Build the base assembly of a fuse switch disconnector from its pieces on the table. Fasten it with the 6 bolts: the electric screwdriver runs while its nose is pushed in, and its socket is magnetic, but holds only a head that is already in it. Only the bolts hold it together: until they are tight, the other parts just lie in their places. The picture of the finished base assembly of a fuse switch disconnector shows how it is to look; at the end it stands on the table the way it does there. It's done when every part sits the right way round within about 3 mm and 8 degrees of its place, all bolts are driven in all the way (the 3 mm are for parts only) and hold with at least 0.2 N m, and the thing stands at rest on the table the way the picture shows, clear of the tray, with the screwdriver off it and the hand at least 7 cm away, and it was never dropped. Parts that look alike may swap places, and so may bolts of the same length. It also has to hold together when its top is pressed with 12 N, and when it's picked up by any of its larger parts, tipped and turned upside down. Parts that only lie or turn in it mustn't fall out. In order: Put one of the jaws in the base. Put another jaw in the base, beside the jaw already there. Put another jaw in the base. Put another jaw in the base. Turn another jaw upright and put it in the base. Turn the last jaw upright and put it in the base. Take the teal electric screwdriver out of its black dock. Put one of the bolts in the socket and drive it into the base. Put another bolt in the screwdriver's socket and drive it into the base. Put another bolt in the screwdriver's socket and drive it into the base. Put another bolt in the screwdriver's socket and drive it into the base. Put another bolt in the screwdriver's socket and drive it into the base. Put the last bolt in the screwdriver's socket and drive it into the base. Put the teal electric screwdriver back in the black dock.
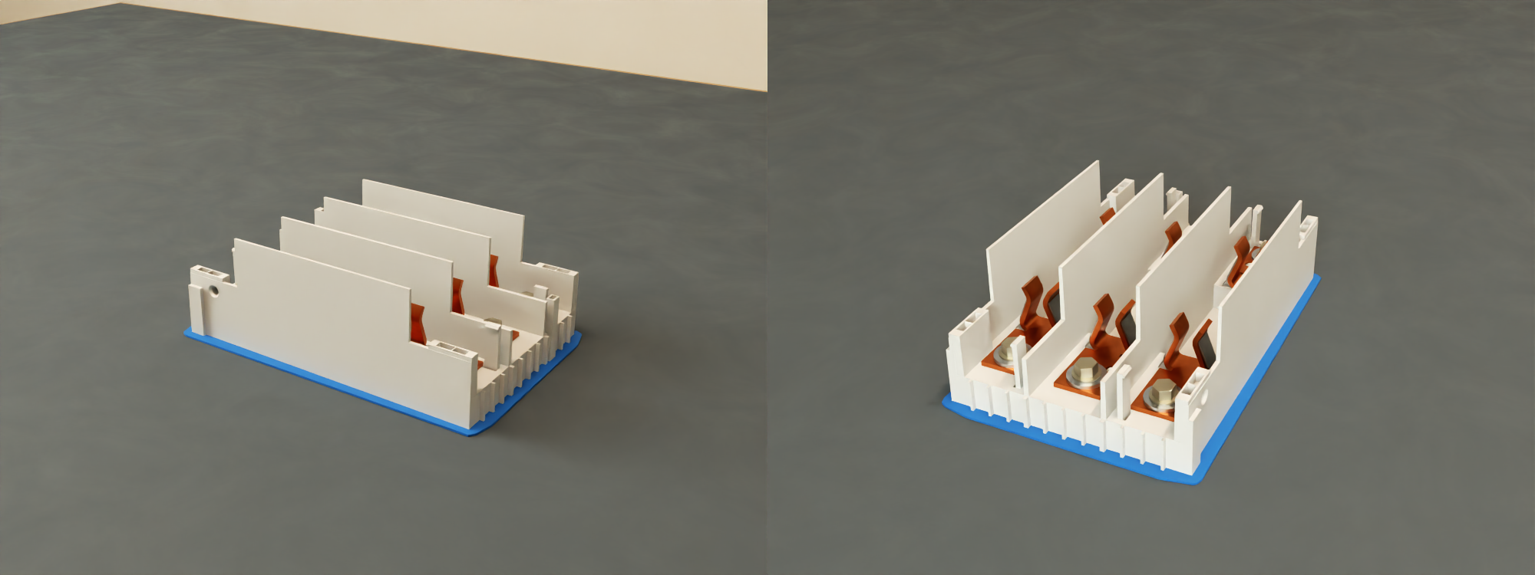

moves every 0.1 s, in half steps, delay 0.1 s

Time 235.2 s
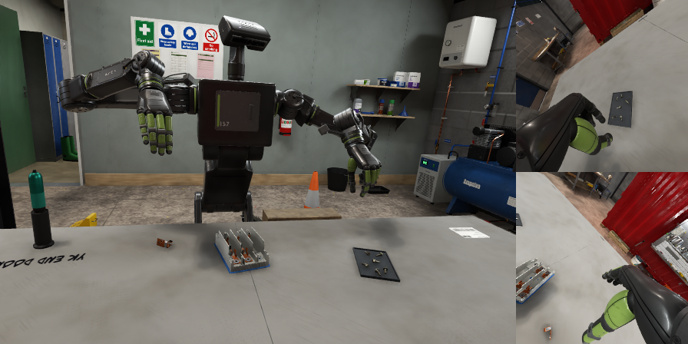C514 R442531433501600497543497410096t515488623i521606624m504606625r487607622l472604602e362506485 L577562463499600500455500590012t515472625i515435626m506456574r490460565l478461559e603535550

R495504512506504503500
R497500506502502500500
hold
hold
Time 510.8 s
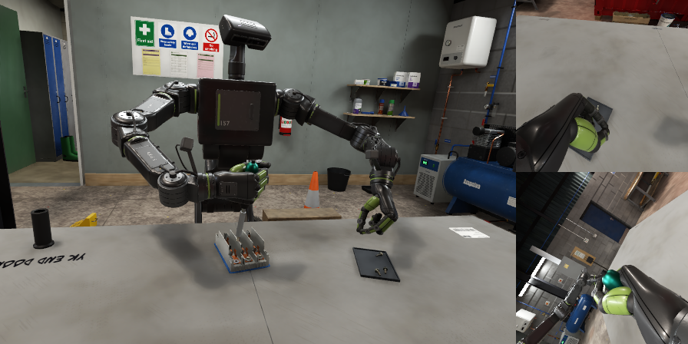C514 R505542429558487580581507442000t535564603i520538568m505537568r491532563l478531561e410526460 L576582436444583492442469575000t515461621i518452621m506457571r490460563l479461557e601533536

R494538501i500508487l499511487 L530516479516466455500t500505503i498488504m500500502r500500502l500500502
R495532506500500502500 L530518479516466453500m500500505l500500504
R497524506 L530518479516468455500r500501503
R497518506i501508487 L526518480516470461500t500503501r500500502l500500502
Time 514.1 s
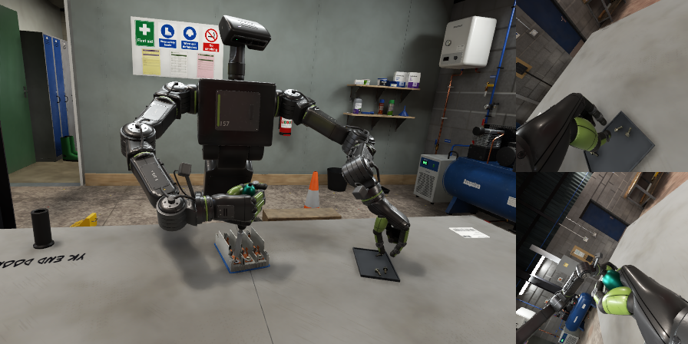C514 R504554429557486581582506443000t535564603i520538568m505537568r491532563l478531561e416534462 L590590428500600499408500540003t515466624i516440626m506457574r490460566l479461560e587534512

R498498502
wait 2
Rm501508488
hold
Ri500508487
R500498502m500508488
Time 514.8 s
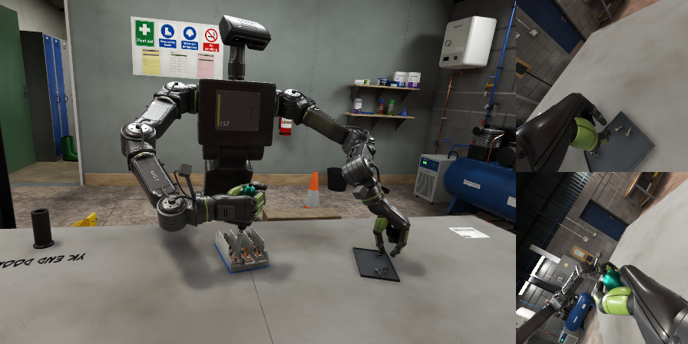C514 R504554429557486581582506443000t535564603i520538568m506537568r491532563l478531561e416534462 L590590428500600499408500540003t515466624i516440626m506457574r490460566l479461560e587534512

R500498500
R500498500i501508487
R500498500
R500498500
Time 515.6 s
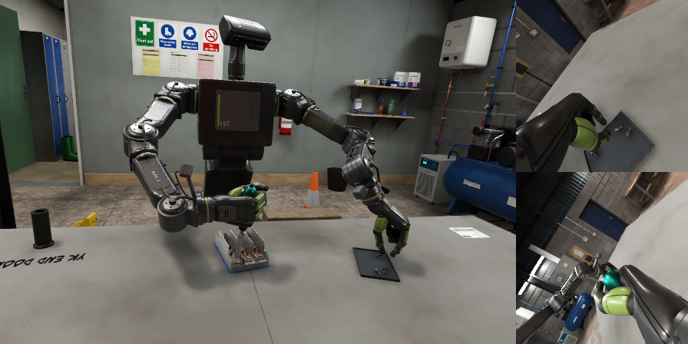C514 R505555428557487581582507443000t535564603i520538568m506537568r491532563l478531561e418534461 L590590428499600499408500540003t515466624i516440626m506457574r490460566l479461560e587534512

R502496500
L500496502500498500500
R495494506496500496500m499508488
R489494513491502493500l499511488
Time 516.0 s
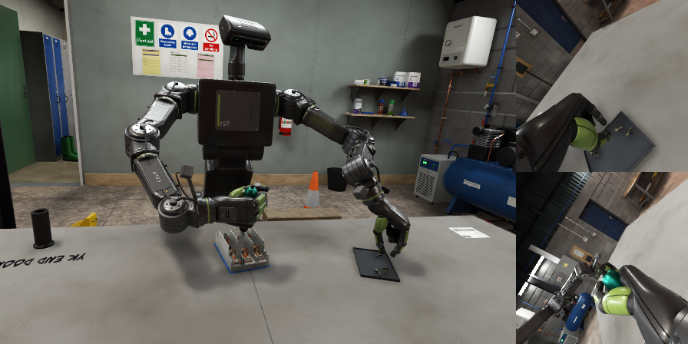C514 R506555428557486581582507443000t535564603i520538568m506537568r491532563l478531561e419534461 L590590428499600499408500539003t515466624i516440626m506457574r490460566l479461560e587534512

R482496520487502491500 L498498502
R480498524485500489500m500508488
R480500524487500487500
R478498522487500487500
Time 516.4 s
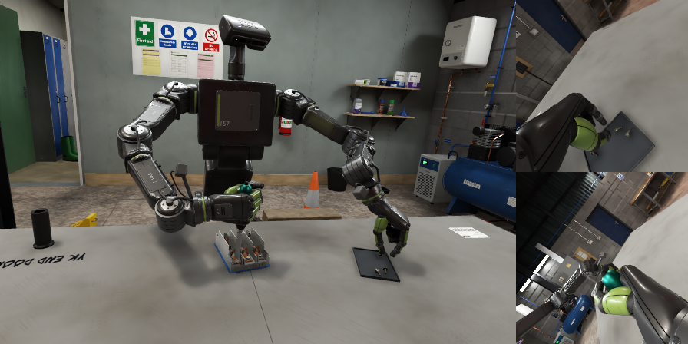C514 R502555432557489581581496442000t535564603i520538568m505537568r491532563l478531561e413535462 L590590428499600499408500539003t515466624i516440626m506457574r490460566l479461560e587534512

R482498518489500491500
R487498515491500493500
hold
hold
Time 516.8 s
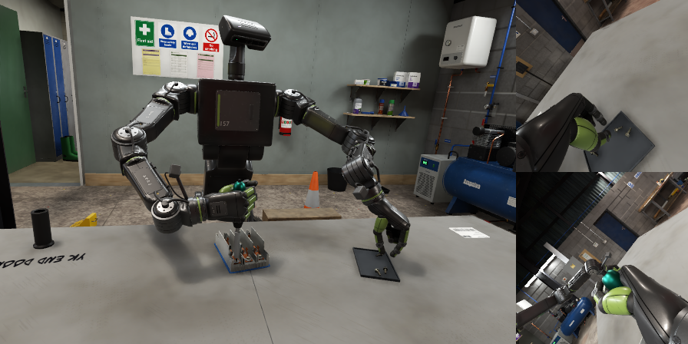C514 R499555435557491582581486442000t535564603i520538568m505537568r491532563l478531561e408537464 L590590428499600499408500539003t515466624i516440626m506457574r490460566l479461560e587534512

R498496502i502508487r499511490
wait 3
R498504504i501508487
R498512504
R498518504
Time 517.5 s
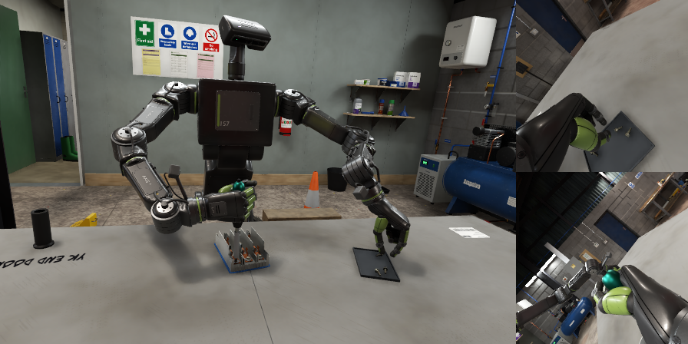C514 R499556435557491582581486442000t535564603i520538568m505537568r491532563l478531561e408538464 L590590428499600499408500539003t515466624i516440626m506457574r490460566l479461560e587534512

R500518504
R500522502
R498520502
R498516502m500508488
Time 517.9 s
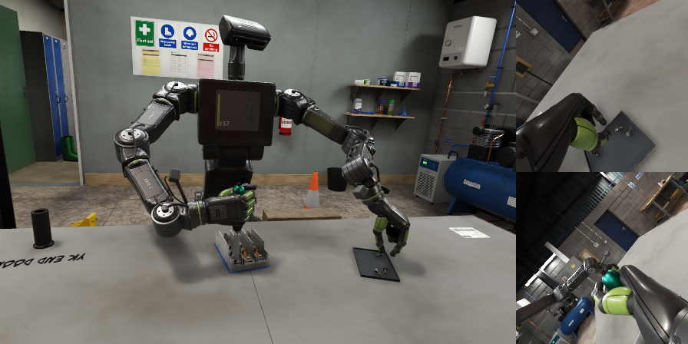C514 R499558435557492582581486443000t535564603i520538568m505537568r491532563l478531561e410539464 L590590428499600499408500539003t515466624i516440626m506457574r490460566l479461560e587534512

Rl499511487
R496514500
hold
R494512501i500508487
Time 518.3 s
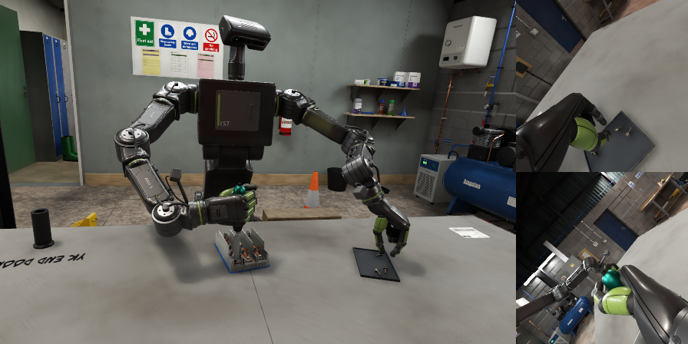C514 R499558436557493582581486443000t535564603i520538568m506537568r491532563l478531561e410539464 L590590428499600499408500539003t515466624i516440626m506457574r490460566l479461560e586534512

hold
R496510500
hold
R496512502
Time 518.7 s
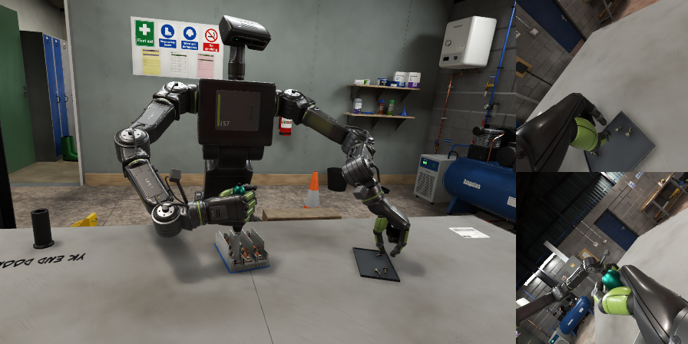C514 R499558436557492582581486443000t535564603i520538568m506537568r491532563l478531561e410539464 L590590428499600499408500539003t515466624i516440626m506457574r490460566l479461560e586534512

R496512502
hold
hold
R496512502i501508487
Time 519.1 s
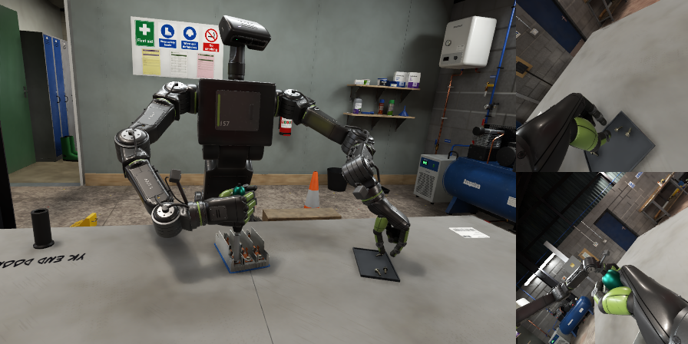C514 R499559436557492582581486443000t535564603i520538568m506537568r491532563l478531561e410539464 L590590428499600499408500539003t515466624i516440626m506457574r490460566l479461560e586534512

hold
R496512502
Rr498511490
R496512500
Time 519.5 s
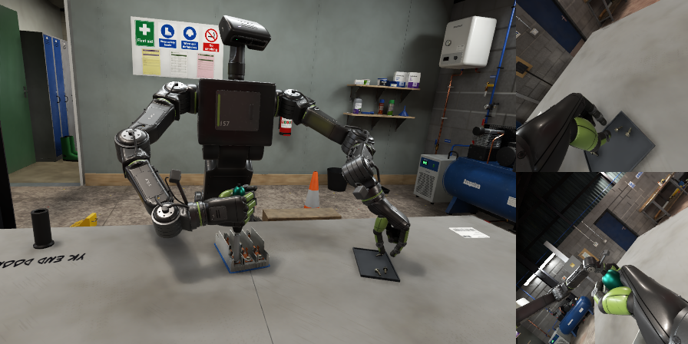C514 R499559436557492582581486443000t535564603i520538568m506537568r491532563l478531561e410539464 L590590428499600499408500539003t515466624i516440626m506457574r490460566l479461560e586534512

R496514500
hold
R496512502
hold
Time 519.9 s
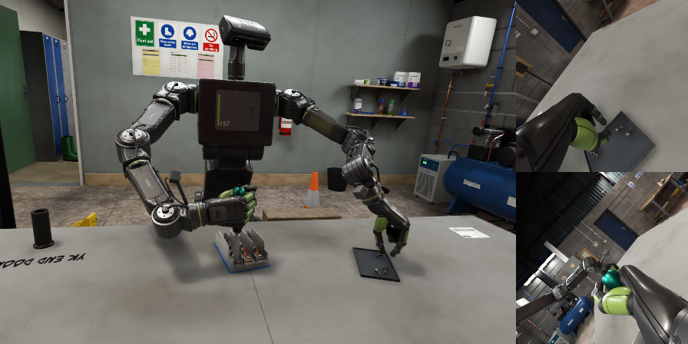C514 R499559436557492582581486443000t535564603i520538568m506537568r491532563l478531561e411539464 L590590428499600499408500539003t515466624i516440626m506457574r490460566l479461560e586534512

R496512502
hold
R496512502
hold
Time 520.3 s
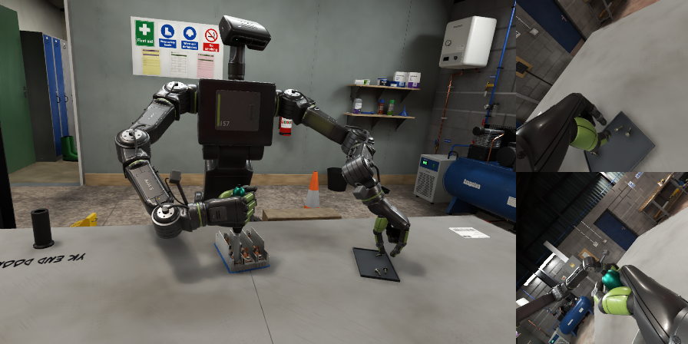C514 R499559436557492582581486443000t535564603i520538568m506537568r491532563l478531561e411539465 L590590428499600499408500539003t515466624i516440626m506457574r490460566l479461560e586534512

R496512500l500511487
hold
R496512502
hold
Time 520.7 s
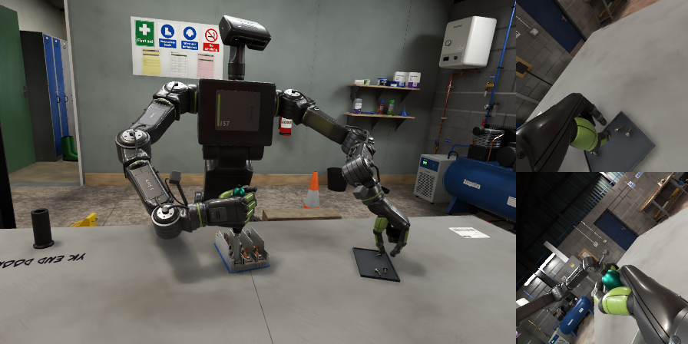C514 R499559435557492582581486443000t535564603i520538568m506537568r491532563l479531561e411539465 L590590428499600499408500539003t515466624i516440626m506457574r490460566l479461560e586534512

hold
Rr499511490e510538519
hold
Rl499511488
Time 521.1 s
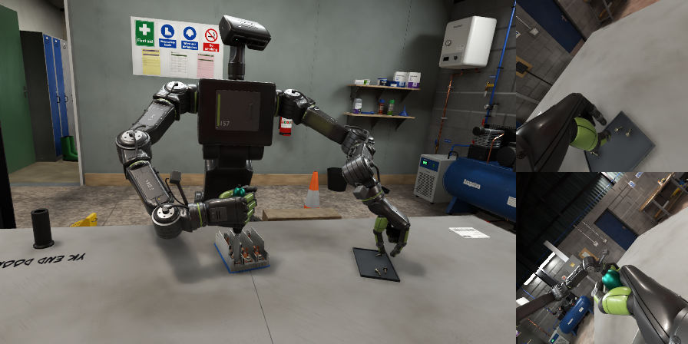C514 R499559435557492582581486443000t535564603i520538568m506537568r491532563l479531561e411543467 L590590428499600499408500539003t515466624i516440626m506457574r490460566l479461560e586534512

hold
hold
hold
hold
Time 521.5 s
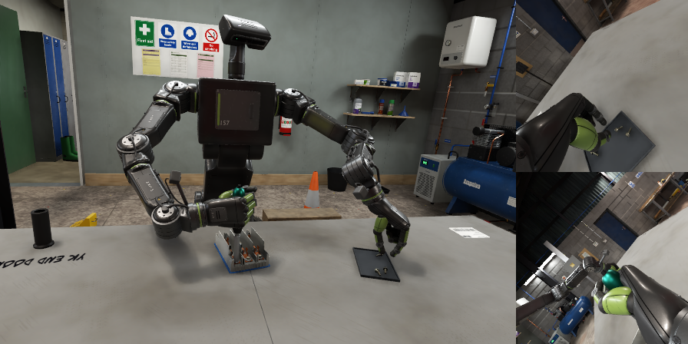C514 R499559436557492582581486443000t535564603i520538568m506537568r491532563l479531561e411543467 L590590428499600499408500539003t515466624i516440626m506457574r490460566l479461560e586534512

hold
R496508502
R496504502r498511491l499510488
R496498502
R496490502
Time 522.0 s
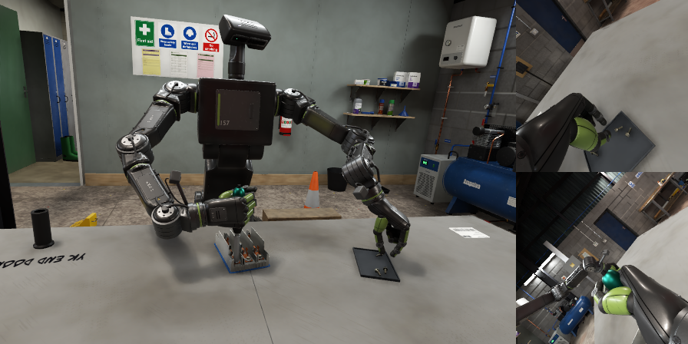C514 R499559436557492582581486443000t535564603i520538568m506537568r491532563l478531561e411543467 L590590428499600499408500539003t515466624i516440626m506457574r490460566l479461560e586534512

R496484502
R496480502
R498478502
R500486504
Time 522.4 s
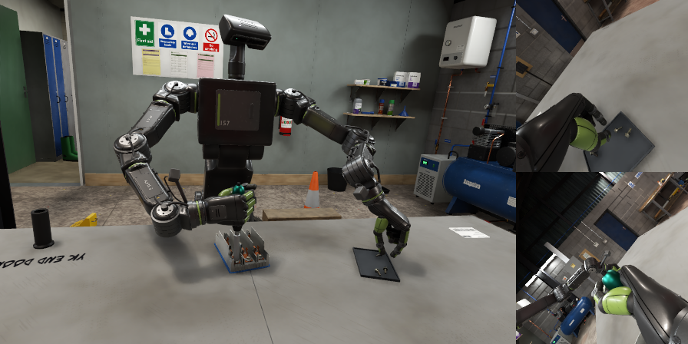C514 R498556435557491582581486443000t535564603i520538568m505537568r490532563l478531561e409542467 L590590428499600499408500539003t515466624i516440626m506457574r490460566l479461560e587534512

R500492504
hold
Rm500508489r499511490
hold
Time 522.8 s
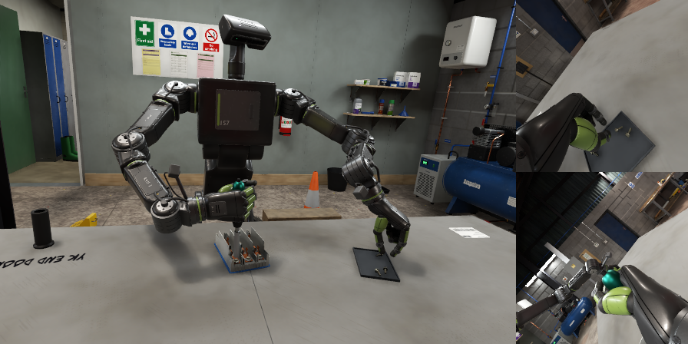C514 R499555435557491582581486442000t535564603i520538568m505537568r490532563l478531561e408542466 L590590428499600499408500539003t515466624i516440626m506457574r490460566l479461560e587534512

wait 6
Ri502508487
hold
Rm500508488
Rr499511490l500510487
hold
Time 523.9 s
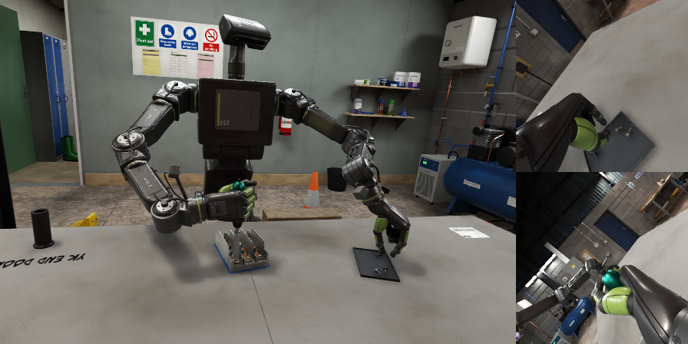C514 R499555435557491582581486442000t535564603i520537568m505537568r491532563l478531561e408542466 L590590428499600499408500539003t515466624i516440626m506457574r490460566l479461560e587534512

Ri501508488
hold
hold
hold
hold
Ri500509488
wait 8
Rm500508487
Ri501508488
hold
hold
hold
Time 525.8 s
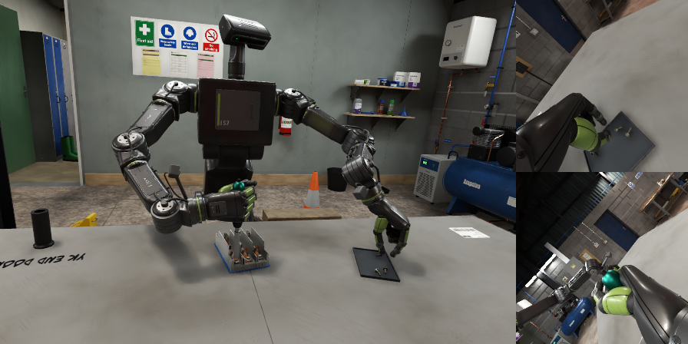C514 R499555435557491582581486442000t535564603i520538568m505537568r491532563l478531561e408542466 L590590428499600499408500539003t515466624i516440626m506457574r490460566l479461560e587534512

hold
hold
hold
hold
hold
hold
Rl499510487
hold
hold
Ri502508488
hold
hold
hold
hold
Ri501508488
hold
Rl500510487
hold
Rr499511491
hold
Ri500508488
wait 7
Ri501508488
hold
Rr498511490
hold
hold
hold
hold
hold
Rr499511490
hold
hold
Rl500511488
hold
hold
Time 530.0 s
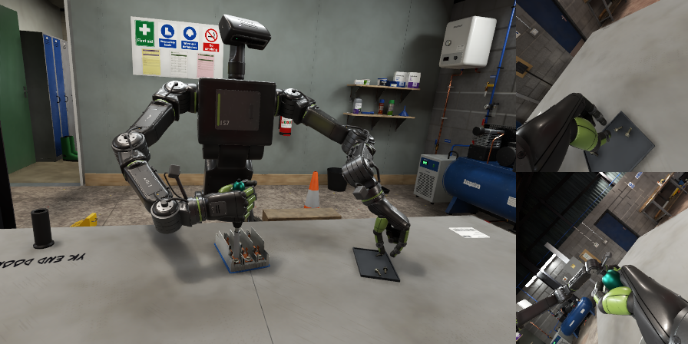C514 R499555435557491582581486442000t535564603i520538568m505537568r491532563l478531561e408542466 L590590428499600499408500539003t515466624i516440626m506457574r490460566l479461560e587534512

hold
Ri502508488
hold
hold
hold
Rl499510487
Ri501508488
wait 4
Ri500508488
hold
hold
hold
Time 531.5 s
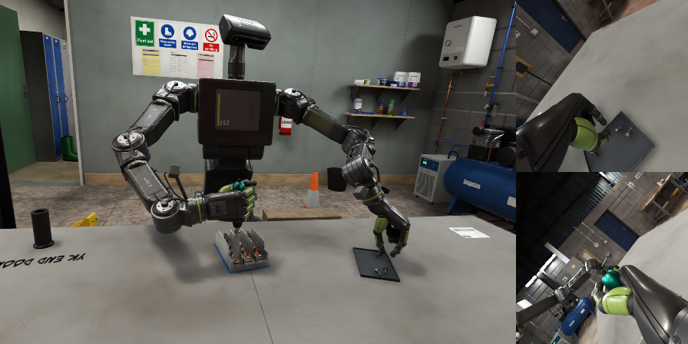C514 R499555435557491582581486442000t535564603i520538568m505537568r491532564l478531561e408542466 L590590428499600499408500539003t515466624i516440626m506457574r490460566l479461560e587534512

Rr499511491
hold
hold
Ri501508488
hold
hold
hold
hold
hold
Rr499511490
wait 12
Ri502508488
hold
hold
Ri501508488
Rl500510487
Rr498511490
hold
hold
hold
hold
hold
Rr499511490
Ri500508488
hold
hold
hold
hold
hold
hold
hold
Ri501508488
hold
hold
hold
hold
hold
hold
hold
hold
hold
hold
L498498502
L498504498500498500500
L497512494500496500500
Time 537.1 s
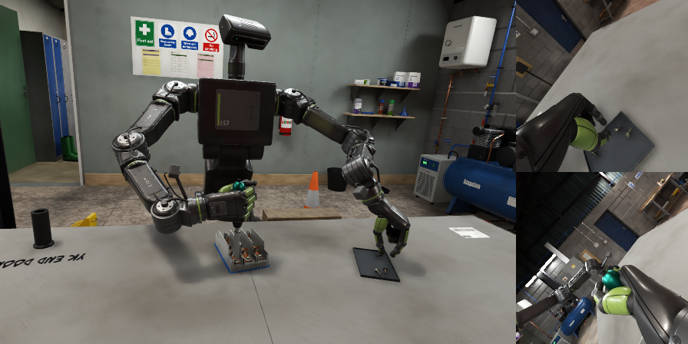C514 R499555435557491582581486442000t535564603i520538568m505537568r491532563l478531561e408542466 L590591428499600499408500539003t515466624i516440626m506457574r490460566l479461560e587534512

L495522489500492500500
L495530486500490500500
L495530489500492500500
Ri502508488 L496522496500494500500
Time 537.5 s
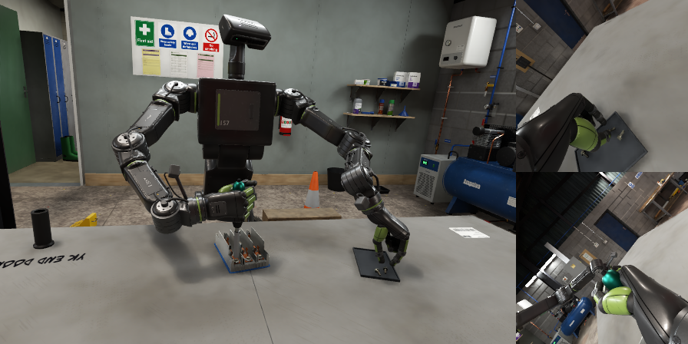C514 R499555435557491582581486442000t535564603i520538568m505537568r491532563l478531561e408542466 L589597425499600500406499533003t515466624i516440626m506457574r490460566l479461560e581537508

L498514500
L500506500
hold
Ri501508488l499510487
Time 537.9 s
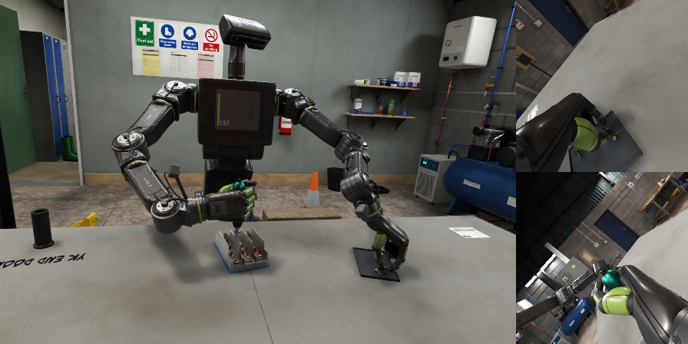C514 R499555435557491582581486442000t535564603i521538568m505537568r491532563l478531561e408542466 L589600424499600500405499531003t515466624i516440626m506457574r490460566l479461560e580538507

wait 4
L500500502
Ri500508488 L500504502
L498506504
L498504502
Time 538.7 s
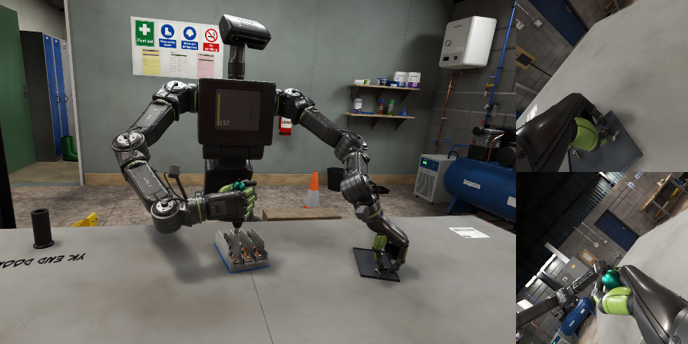C514 R499555435557491582581486442000t535564603i520538568m505537568r491532563l478531561e408542466 L589601424499600500405499531003t515466624i516440626m506457574r490460566l479461560e579538507

L500496502
Rl500510487
L500498502
L498498502
hold
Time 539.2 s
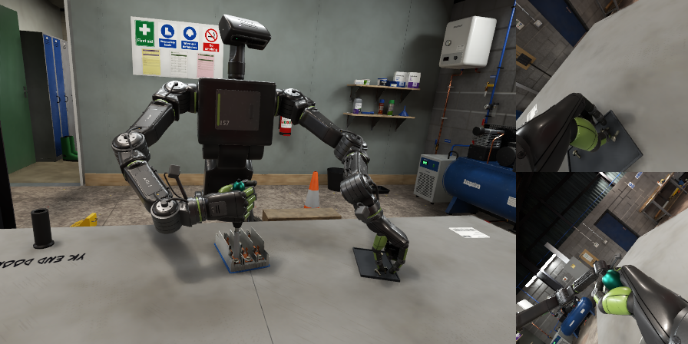C514 R499555435557491582581486442000t535564603i520538568m505537568r491532563l478531561e408542466 L589601424499600500405499532003t515466624i516440626m506457574r490460566l479461560e579538507

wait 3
Ri501508487m499508488 Lt500498499i500503499
L500496504498500500500t500495499i500505499m500500498r500499498l500500498
L497494506498496498500m500500497r500500497
L497496510498490498500m500500497l500500497
L495498514500484500500m500500497r500500497
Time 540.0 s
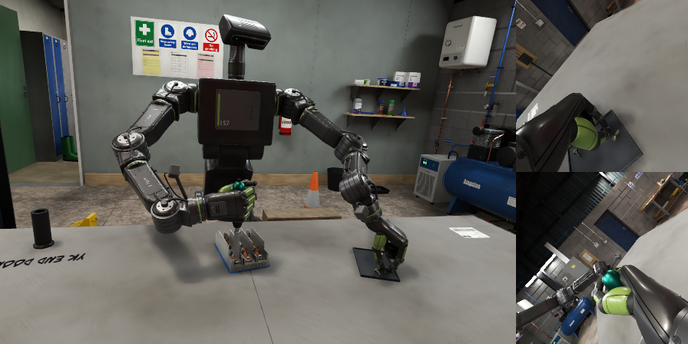C514 R499555435557491582581486442000t535564603i520538568m505537568r491532563l478531561e408542466 L589600425500600499404500529000t515462623i516445625m506457572r490460564l479461558e579538507

L492498519500478500500t500499500i500501500m500500497l500499498
Rm500508487 L492496523500472500500
L492498523500472500500t500499500i500501500r499499499
L494498524500472500500t500502501i500497501m500500505r500500505l501502503
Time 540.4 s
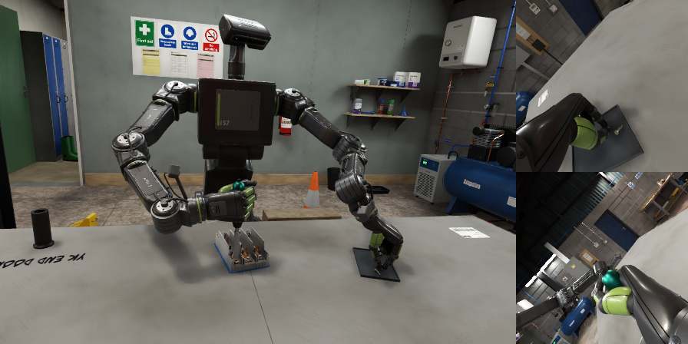C514 R499555435557491582581486442000t535564603i520538568m505537568r491532563l478531561e408542466 L588600429500600498401500512000t515461623i516446625m507456569r490460561l478460556e578539507

L500498502500500500500m500500506
Ri501508488m500508488r499511491 L501496492
Ll500500501
Ll500499501
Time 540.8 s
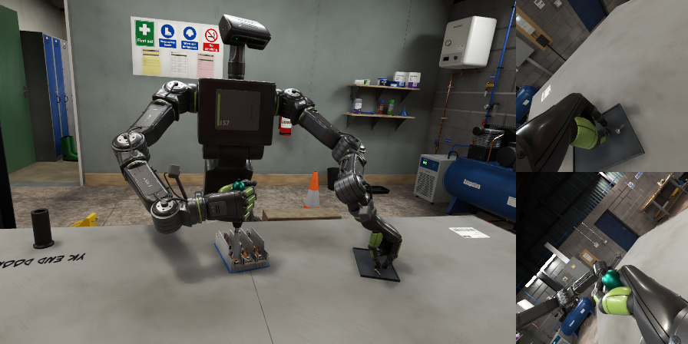C514 R499555435557491582581486442000t535564603i520538568m505537568r491532564l478531561e408542466 L587600429500600498400500510000t515463624i516443626m507456574r491460566l479462559e578540507

hold
Rm501508487
hold
L499496506500494500500
Rr499511490 L499496512500488500500
L496498518500482500500
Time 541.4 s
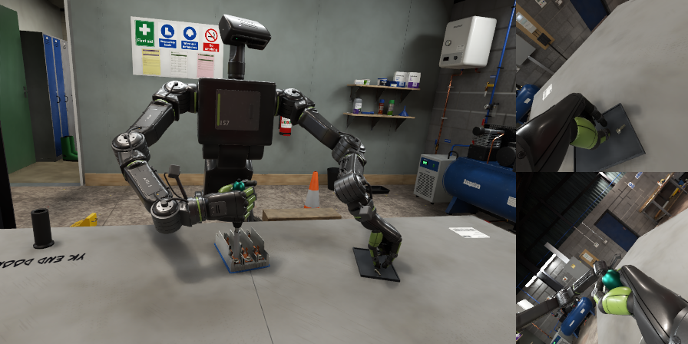C514 R499555435557491582581486442000t535564603i520538568m506537568r491533564l478531561e408542466 L587600430500600499400500507000t515463624i516443626m506456574r490460566l479461560e577540507

L494498522500476500500
L492498519500476500500
Rm500508488 L493498515500482500500t500504500i499496500
L497496510500490500500
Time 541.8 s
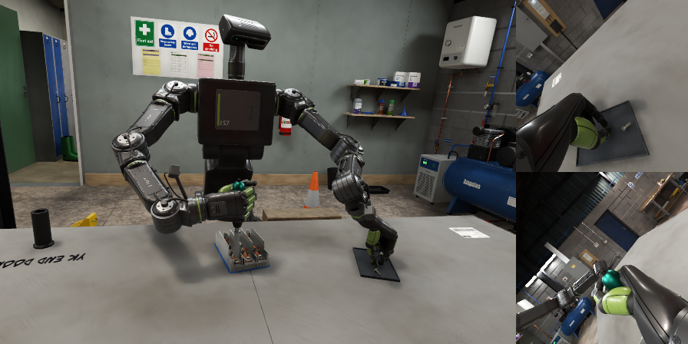C514 R499555435557491582581486442000t535564603i520538568m506537568r491532563l478531561e408542466 L586600434500600498400500491000t515463624i516443626m506456574r490460566l479461560e576541506

hold
hold
Rm499508487 Lt500501500
L500490502
Rl500511487 L500480500
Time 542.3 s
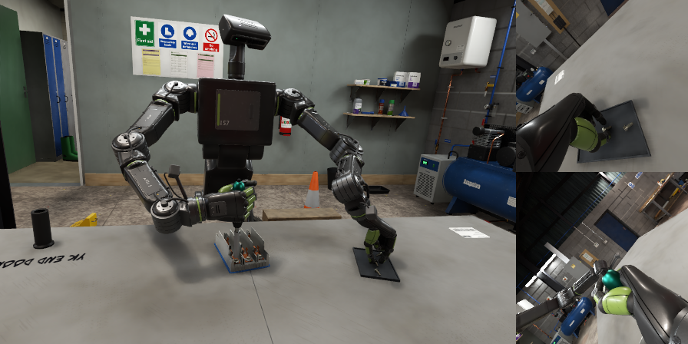C514 R499555435557491582581486442000t535564603i520538568m505537568r491532563l478531561e408542466 L586600434500600499401500488004t515467624i516439626m507456575r490460566l479461560e576541506

L500464500
L498452502
L498456502
L498470504
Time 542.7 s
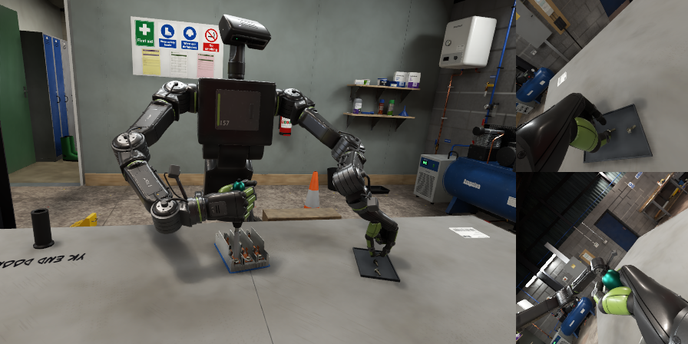C514 R499555435557491582581486442000t535564603i520538568m505537568r491532563l479531561e408542466 L586594434500600499401500488004t515467624i516439626m507456575r490460566l479461560e577539506

Rm500508487 L500484504
L500492502
hold
hold
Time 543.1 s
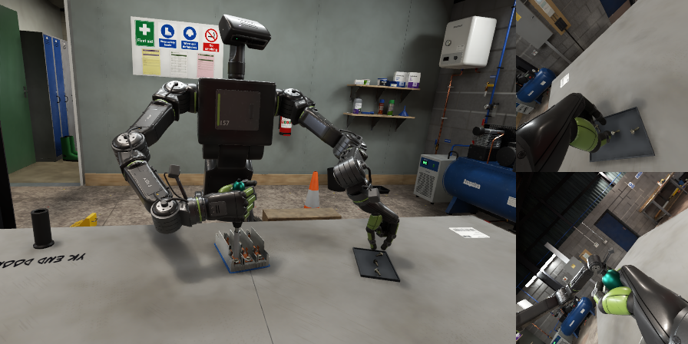C514 R499555435557491582581486442000t535564603i520538568m505537568r491532563l479531561e408542466 L586590434500600499401500488004t515467624i516439626m507456575r490460566l479461560e578538506

Rr498511490
hold
hold
Ri501509489
Rm501508487
Rl499510488
Rr499511490
Ri501508488
hold
hold
hold
Rm500508488
hold
hold
hold
hold
Rm499508487
hold
hold
Ri501508487l500510487
hold
hold
hold
Rm500508487
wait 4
